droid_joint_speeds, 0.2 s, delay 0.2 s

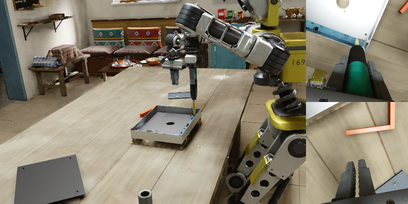R joints 78 54 -78 107 -96 95 -13, 431 -240 152, 0 0 -100, 91 -42 0, 7. L joints 119 1 -107 100 -63 70 85, 329 -67 213, 0 0 -100, -10 -99 0, 31. Torso joints 378. Base. Camera 238 1359 647, 18 -92 -34, -98 -16 -7

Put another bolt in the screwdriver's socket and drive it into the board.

[0.00, 0.00, 0.00, 0.00, 0.00, 0.00, 0.00, 0.92, -0.01, 0.00, -0.01, 0.00, -0.01, -0.01, 0.00, 1.00, 0.000, 0.000, 0.000, 0.00]
